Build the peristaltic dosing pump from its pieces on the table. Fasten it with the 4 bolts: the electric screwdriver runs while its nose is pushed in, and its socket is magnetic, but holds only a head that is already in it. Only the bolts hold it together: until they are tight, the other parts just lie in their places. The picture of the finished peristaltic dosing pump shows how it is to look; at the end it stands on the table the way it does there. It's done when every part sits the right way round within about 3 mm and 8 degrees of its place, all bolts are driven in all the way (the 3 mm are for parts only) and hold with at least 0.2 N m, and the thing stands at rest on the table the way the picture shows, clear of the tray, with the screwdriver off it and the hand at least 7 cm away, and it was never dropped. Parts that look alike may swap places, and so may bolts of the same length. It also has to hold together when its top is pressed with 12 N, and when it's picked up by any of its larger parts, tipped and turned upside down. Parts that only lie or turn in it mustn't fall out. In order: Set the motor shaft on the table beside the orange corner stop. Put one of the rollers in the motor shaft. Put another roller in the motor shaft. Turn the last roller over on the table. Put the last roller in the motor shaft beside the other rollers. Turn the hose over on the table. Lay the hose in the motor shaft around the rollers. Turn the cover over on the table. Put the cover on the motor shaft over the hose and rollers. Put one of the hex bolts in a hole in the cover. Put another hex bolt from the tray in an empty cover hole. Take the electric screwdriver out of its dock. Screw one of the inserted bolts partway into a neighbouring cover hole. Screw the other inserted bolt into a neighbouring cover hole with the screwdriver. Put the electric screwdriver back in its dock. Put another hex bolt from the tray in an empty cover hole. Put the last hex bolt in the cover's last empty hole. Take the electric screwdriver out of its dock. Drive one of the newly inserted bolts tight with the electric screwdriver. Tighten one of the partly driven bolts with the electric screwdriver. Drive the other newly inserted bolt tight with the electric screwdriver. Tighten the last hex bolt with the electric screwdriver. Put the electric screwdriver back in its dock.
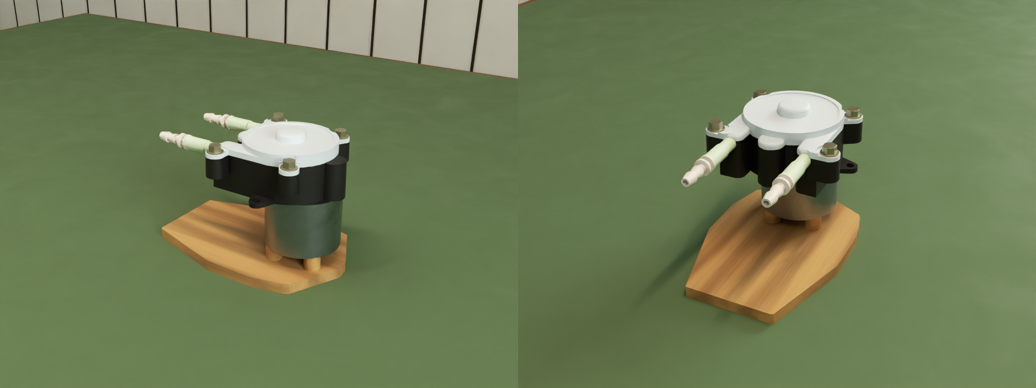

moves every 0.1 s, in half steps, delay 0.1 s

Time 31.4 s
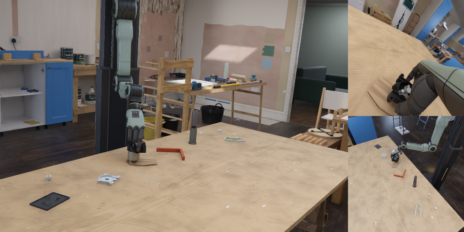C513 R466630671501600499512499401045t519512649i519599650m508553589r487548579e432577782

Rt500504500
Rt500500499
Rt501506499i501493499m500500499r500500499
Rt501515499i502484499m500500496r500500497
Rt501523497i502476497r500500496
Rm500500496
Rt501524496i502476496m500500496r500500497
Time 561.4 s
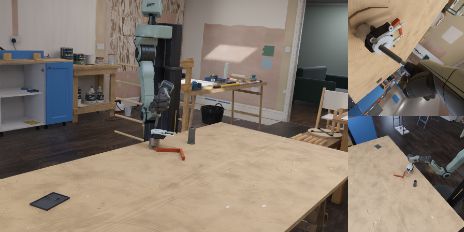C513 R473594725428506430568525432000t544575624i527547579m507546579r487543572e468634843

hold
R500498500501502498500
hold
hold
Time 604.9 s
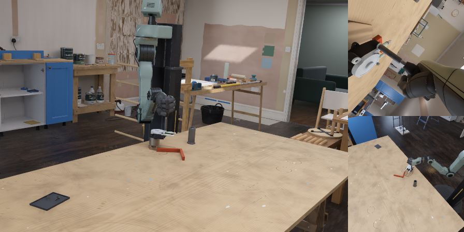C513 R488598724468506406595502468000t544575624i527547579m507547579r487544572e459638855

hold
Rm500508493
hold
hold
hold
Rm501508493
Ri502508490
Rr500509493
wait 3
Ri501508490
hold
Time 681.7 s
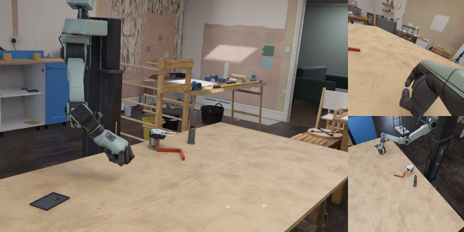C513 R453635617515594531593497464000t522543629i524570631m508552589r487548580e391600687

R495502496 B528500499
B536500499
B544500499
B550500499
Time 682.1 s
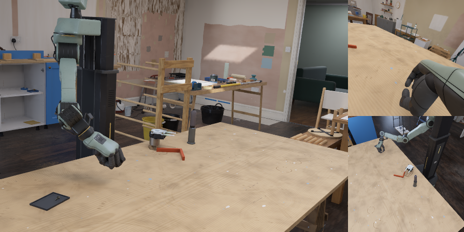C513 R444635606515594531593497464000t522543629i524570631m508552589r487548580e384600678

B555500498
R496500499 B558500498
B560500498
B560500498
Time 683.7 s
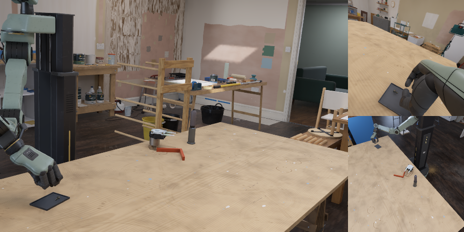C513 R400635554515594531593497463000t522543629i524570631m508552589r487548580e339600624

hold
hold
R500498500
hold
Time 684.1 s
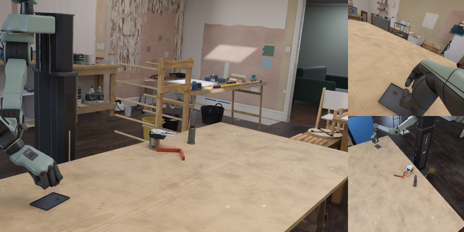C513 R400635554515594531593497463000t522543629i524570631m508552589r487548580e339600624

hold
hold
R502504501
R505518504
R509534505500498500500
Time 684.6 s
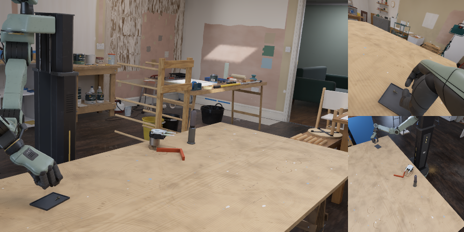C513 R400635554515594531593497463000t522543629i524570631m508552589r487548580e339600624

R509538505
R507530505
R503516503498500499500
hold
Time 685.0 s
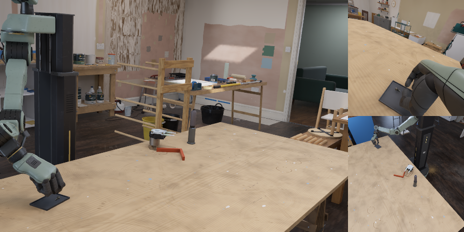C513 R402643555515594531593497464000t522543629i524570631m508552589r487548580e340601625

hold
hold
R500500500
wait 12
R503504503
R507512509
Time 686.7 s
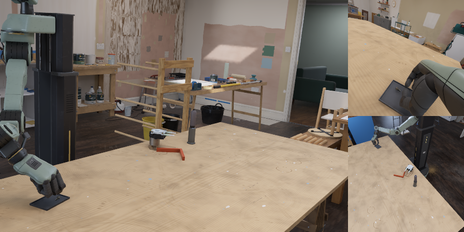C513 R402643555515594530593496464000t522543629i524570631m508552589r487548580e340602626

R512520513
R515526516
R512526513
R507522505
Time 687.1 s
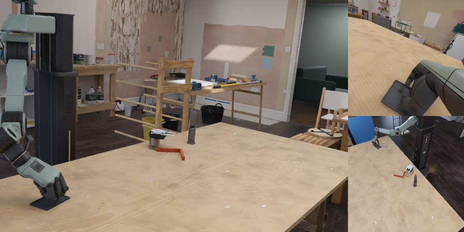C513 R405647557515594530593497464000t522543629i524570631m508552589r487548580e340604628

R502516501
hold
hold
hold
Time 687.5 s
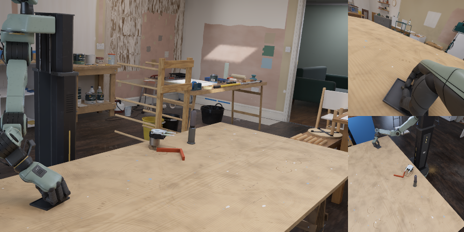C513 R406651558515594530593497464000t522543629i524570631m508552589r487548580e341604629

hold
hold
R500502500
hold
R499502502
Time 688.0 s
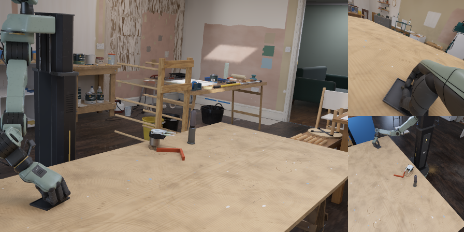C513 R406651558515594530593496464000t522543629i524570631m508552589r487548580e341605629

R499502502
R500504500
hold
R500502500
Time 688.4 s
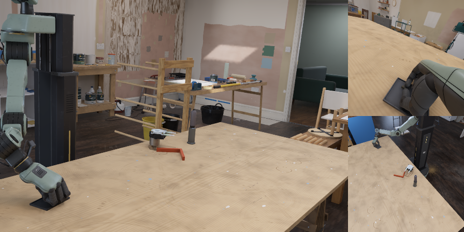C513 R406651558515594530593496464000t522543629i524570631m508552589r487548580e341605629

hold
R500500500
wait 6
R497500501
R495498502
R494498504
R493498506
hold
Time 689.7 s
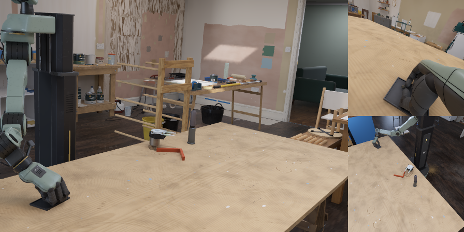C513 R405651558515594530593496464000t522543629i524570631m508552589r487548580e340605629

R497498501
hold
hold
R500500500
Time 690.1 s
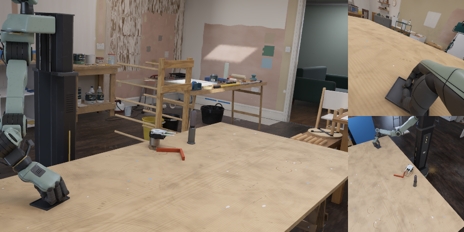C513 R404651559515594530593496464000t522543629i524570631m508552589r487548580e340606630

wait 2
R500502500
hold
R500502500
R500502500
R500504500
hold
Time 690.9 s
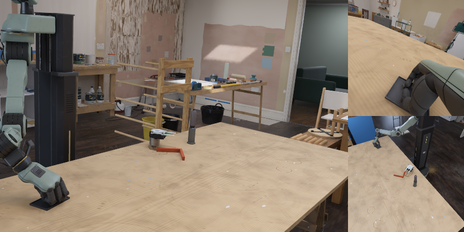C513 R404652559515594530593496464000t523543628i524570631m508552589r487548580e340606630

R500500500
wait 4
Rt499499501
Rt500502500i501496500
Rt500504500i501495500
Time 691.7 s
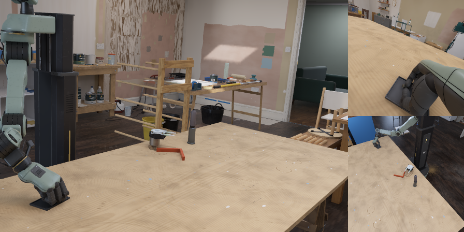C513 R404652559515594530593496464000t522543628i524570631m508552589r487548580e340606630

Ri501495500
Rt500504500i500495500
Rt500503500
Rt500499500i500499499
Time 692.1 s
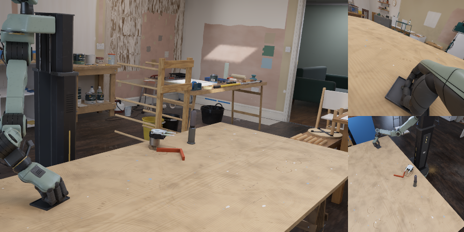C513 R404652559515594530593496464000t523547628i525565631m508552589r487548580e340606630

Rt500501499i501497498m500500499r500500499
Rt500504497i501495496m500500496r500500496
Rt500505497
Rm500500496r500500496
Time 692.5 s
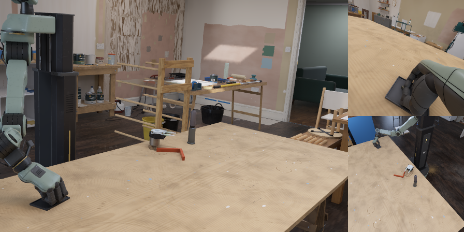C513 R404652559515594530593496464000t523547628i525564631m508552588r487548578e340606630

Ri501494497m500500496r500500497
Rt501505498m500500496r500500497
Rm500500496r500500497
Rm500500496r500501497
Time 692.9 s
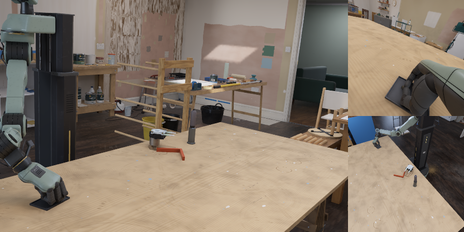C513 R404652559515594530593496464000t522547628i525564631m508552583r487548574e340606630

Rm500500496r500501497
Rm500500496r500501497
Rm500501497r500501497
hold
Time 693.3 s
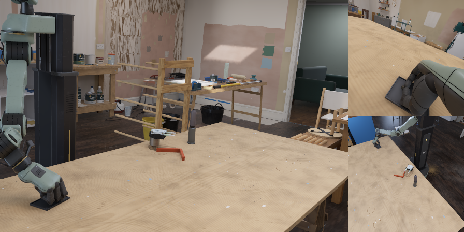C513 R404652559515594530593496464000t522547628i525564631m509552578r487549570e340606630

Rm500501499r500502499
R500494500r499502499
R500488500
R500484500
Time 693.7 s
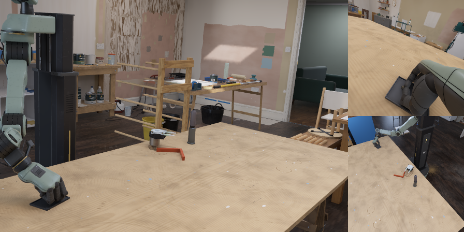C513 R404651559515594530593496464000t523547628i525564631m509554576r487551568e340606630

R499488502
hold
R500498500
hold
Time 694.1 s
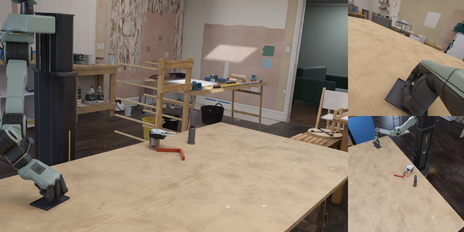C513 R404649559515594530593496464000t523547628i525564631m509554576r486552567e340606630

hold
hold
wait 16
R497494503501502498500
R493482508500508496500
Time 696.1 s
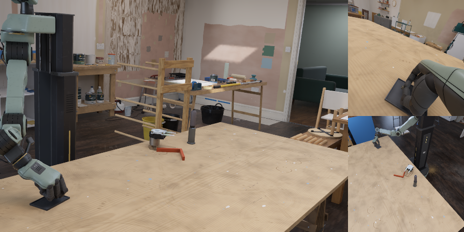C513 R404649559516594530593496464000t523547628i525564631m509554576r486552567e340606630

R488480515501516492500
R483486523500522487500
R479490528501528485500
R478492530502530484500
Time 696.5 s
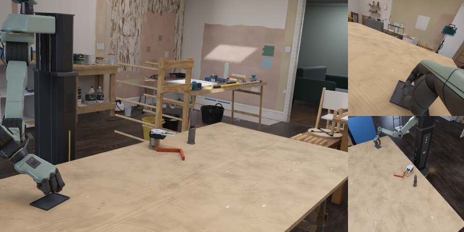C513 R401645563526593527587489451000t523547628i525564631m509554576r486552567e336613637

R477492532503530482500
R477492532503532482500
R477490532501532481500
R479490533500532483500
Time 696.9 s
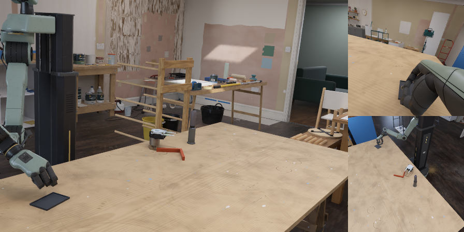C513 R397642569544588519570479432000t523547628i525564631m509554576r486552567e329626652

R479490533502532484500
R479492533503532482500
R478492530501532481500
R478490530501532481500
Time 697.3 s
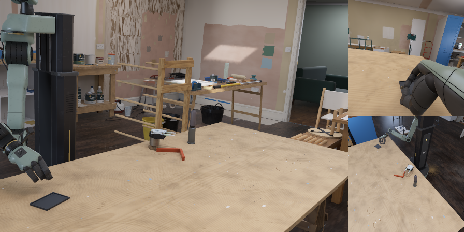C513 R393640576559581507548472417000t523547628i525564631m509554576r486552567e324634670

R480490531500532483500
R479492533500532483500
R479494533500532483500
R482494532501532481500
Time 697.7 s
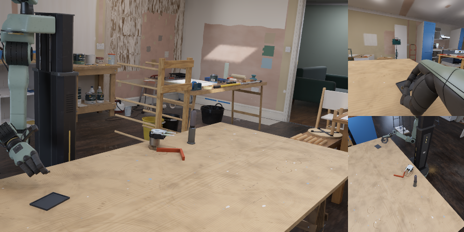C513 R388637583569572491522467408000t523547628i525564631m509554576r486552567e320639689

R484494530501532481500t500506497
R482492532502532484500
R482490532502530484500
R483490530500530483500
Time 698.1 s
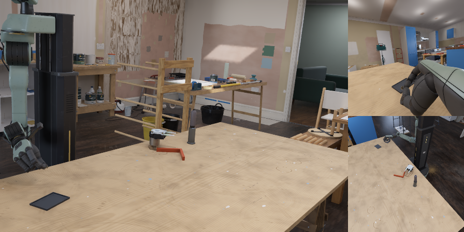C513 R385635589574563474495467406000t522547628i525564631m509554576r486552567e315639706

R483490528499530485500
R486492527499526485500
R487494525500524487500
R487494523500524487500
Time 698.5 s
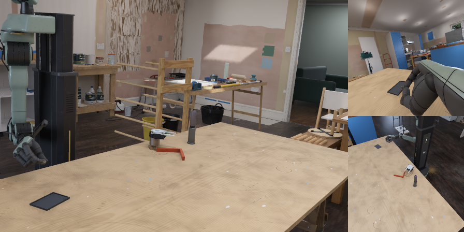C513 R381633595573554458471469409000t522547628i525564631m509554576r486552567e309638718

R487492523500522487500
R485494522500522487500
R485494522500524487500
R487494523500524487500
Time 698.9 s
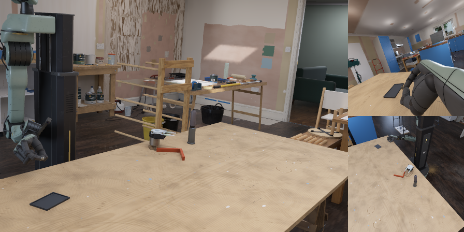C513 R378631600570547446453473416000t522547628i525564631m509554576r486552567e303636723

R487494523501526485500
R484492526502530484500
R481490529500532483500
R481492529500532483500
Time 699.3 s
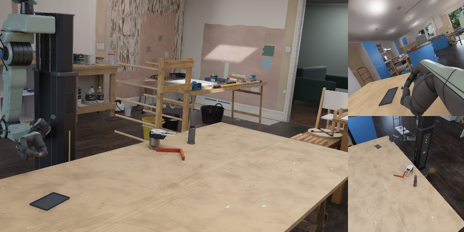C513 R374629605562540432434480428000t522547628i525564631m509554576r486552567e296635722

R483492530500534483500
R484492530502534484500
R484492530502532484500
R484492526502530484500
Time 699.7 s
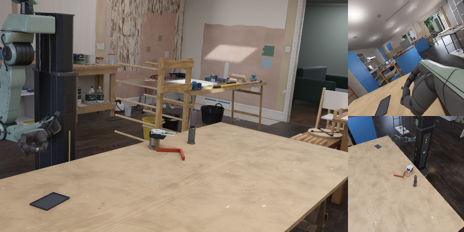C513 R370626612548532418416490446000t522547628i525564631m509554576r486552567e293636716

R485494524502528484500
R489496519502524488500
R493498512503518492500
hold
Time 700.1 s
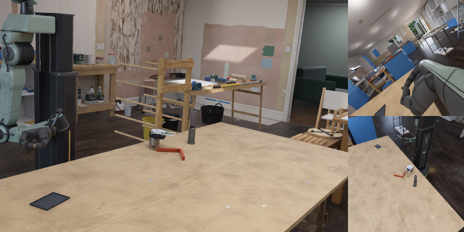C513 R366624616535527410407499463000t522547628i525564631m509554576r486552567e297637710

hold
hold
hold
B499500500
B496500500
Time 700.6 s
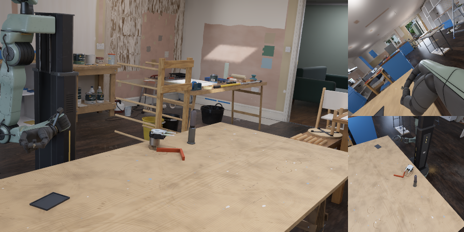C513 R366624617533528410406500465000t522547628i525564631m509554576r486552567e299638709

B490500500
B485500500
B480500500
B474500500
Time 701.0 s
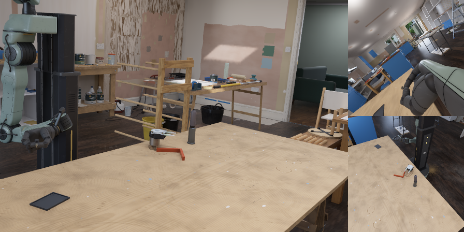C513 R368624619533528410406500465000t522547628i525564631m509554576r486552567e301638712

B469500500
Ri501495497 B465500501
R501498503 B460500501
B456500500
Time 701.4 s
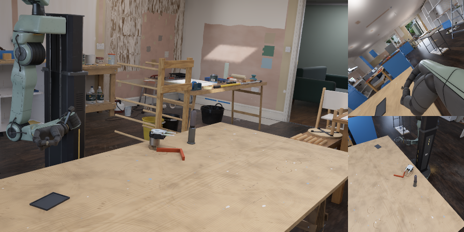C513 R377624630533528410406500465000t522547628i525564631m509554576r486552567e310638722

B452500500
B448500501
B445500501
B443500500
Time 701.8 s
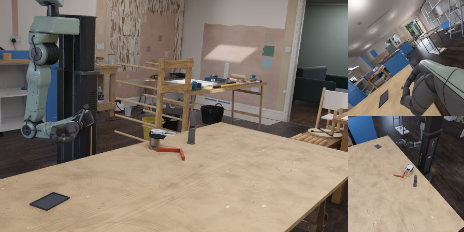C513 R390624646533528410406500465000t522547628i525564631m509554576r486552567e323638738

B441500500
Rt501505497 B438500500
B436500501
B436500501
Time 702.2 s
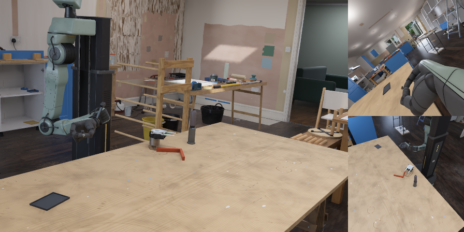C513 R407624666534528410406500465000t522547628i525564631m509554576r486552567e340638759

B435500501
B435500500
B435500500
B436500500
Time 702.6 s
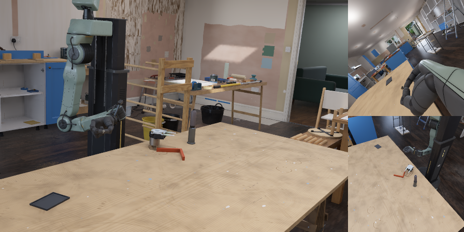C513 R425624689534528410406500465000t522547628i525564631m509554576r486552567e358638781

B437500501
B439500501
B441500501
B443500500
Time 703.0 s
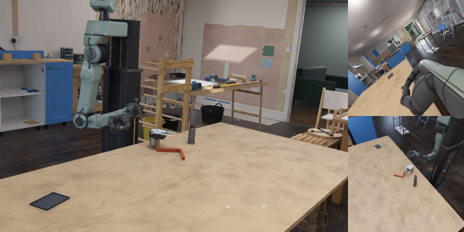C513 R443624711534528410406500465000t522547628i525564631m509554576r486552567e376638803

B445500500
B449500500
B453500500
B458500500
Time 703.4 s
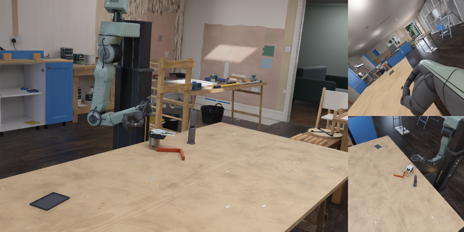C513 R459624730534528410406500465000t522547628i525564631m509554576r486552567e391638821

B462500501
B466500501
B470500500
B475500500
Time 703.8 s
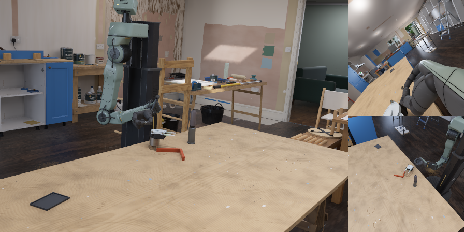C513 R470624743534528410406500465000t522547628i525564631m509554576r486552567e402638835

B481500500
B486500500
B492500500
B497500500
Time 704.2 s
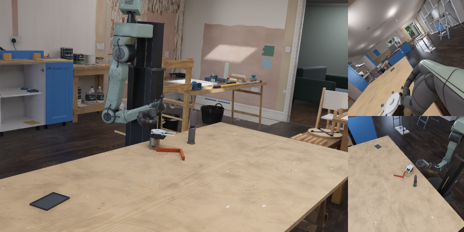C513 R475624750534528410406500465000t522547628i525564631m509554576r486552567e407638842

hold
hold
hold
hold
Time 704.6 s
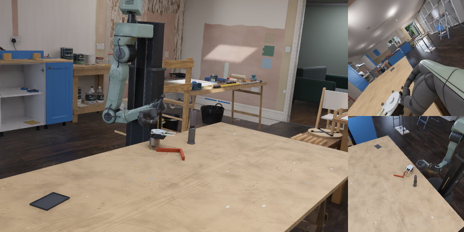C513 R476624750534528410406500465000t522547628i525564631m509554576r486552567e408638842

hold
hold
hold
hold
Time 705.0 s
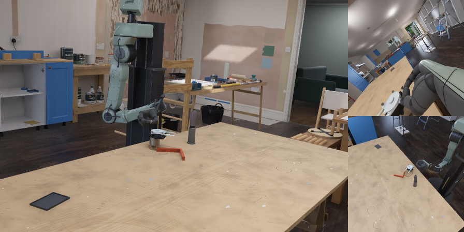C513 R476624751534528410406500465000t522547628i525564631m509554576r486552567e408638842

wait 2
R505500491
R517500478
R524500470
R524500470
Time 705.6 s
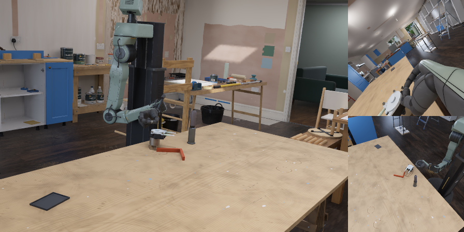C513 R477624748534528410406500465000t522547628i525564631m509554576r486552567e410638842

R518500479
hold
hold
hold
